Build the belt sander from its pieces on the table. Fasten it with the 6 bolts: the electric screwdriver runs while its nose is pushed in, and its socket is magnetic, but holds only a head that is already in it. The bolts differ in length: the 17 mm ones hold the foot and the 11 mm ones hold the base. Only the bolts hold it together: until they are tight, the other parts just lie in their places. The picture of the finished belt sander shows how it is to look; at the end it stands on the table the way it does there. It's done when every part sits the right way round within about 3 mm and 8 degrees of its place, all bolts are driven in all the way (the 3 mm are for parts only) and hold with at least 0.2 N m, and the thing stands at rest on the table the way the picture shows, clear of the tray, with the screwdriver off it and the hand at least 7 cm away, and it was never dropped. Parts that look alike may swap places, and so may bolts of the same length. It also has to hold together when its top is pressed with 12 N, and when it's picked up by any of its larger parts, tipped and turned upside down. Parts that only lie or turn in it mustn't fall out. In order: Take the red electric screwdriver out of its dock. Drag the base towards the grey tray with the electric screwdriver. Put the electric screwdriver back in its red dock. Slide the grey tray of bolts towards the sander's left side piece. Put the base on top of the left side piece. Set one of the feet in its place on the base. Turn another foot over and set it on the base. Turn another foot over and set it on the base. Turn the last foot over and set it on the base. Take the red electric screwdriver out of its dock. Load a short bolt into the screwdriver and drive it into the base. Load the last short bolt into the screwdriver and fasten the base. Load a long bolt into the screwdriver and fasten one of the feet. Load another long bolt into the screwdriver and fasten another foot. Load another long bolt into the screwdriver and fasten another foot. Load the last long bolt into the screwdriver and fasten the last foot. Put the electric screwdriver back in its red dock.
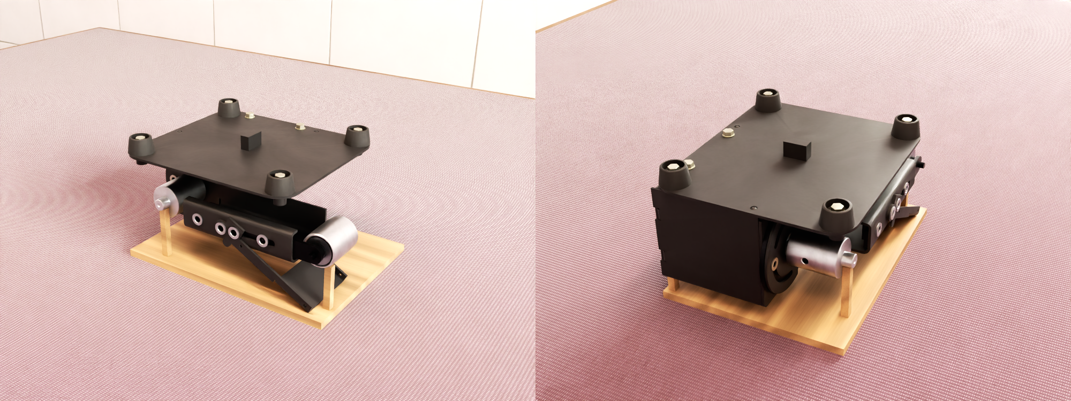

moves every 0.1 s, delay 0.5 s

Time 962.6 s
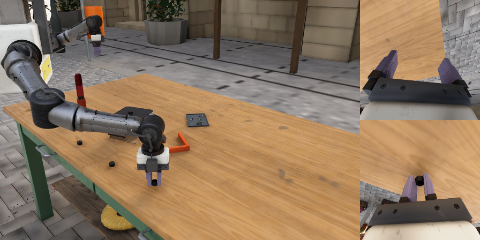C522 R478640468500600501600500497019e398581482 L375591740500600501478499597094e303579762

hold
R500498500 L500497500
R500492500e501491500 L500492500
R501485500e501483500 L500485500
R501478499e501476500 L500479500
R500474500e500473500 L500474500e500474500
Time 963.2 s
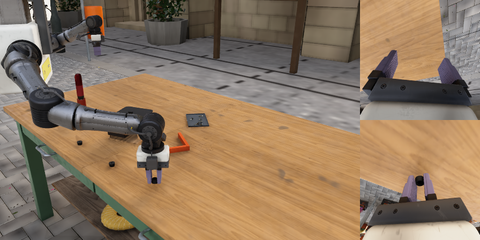C522 R478639468500600501600500497019e398581482 L375591740500600501478499597094e303579762

R499468500e500468500 L500468500e500467500
R500466500e500466501 L500466500e500465499
R500465500e501464502 L500465500e500464499
R500465500e501464503 L501465500e500465498
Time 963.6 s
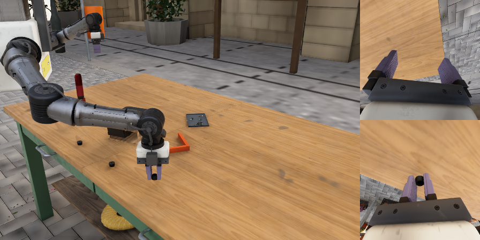C522 R479633468500600501600500497019e399575482 L375585740500600501478499597094e303573762

R499467500e500467504 L501467500e500467497
R499471500e500470505 L500470500e499471497
R500476501e501475505 L500476500e499476496
R500482500e501481506 L500483500e499483496
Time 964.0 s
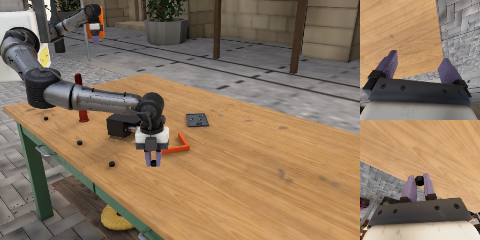C522 R479619468500600501600500498019e398561481 L375571740500600501478499597094e304559763

R500490500e500489506 L500490500
hold
R499500500
hold
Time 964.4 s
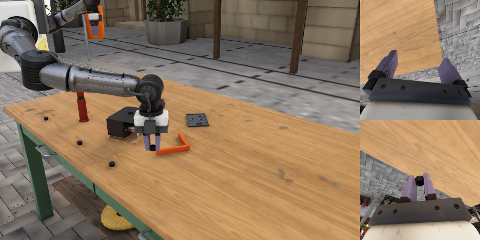C522 R479607468500600501600500497019e398549480 L375559740501600501478499597094e304547763

hold
hold
hold
hold
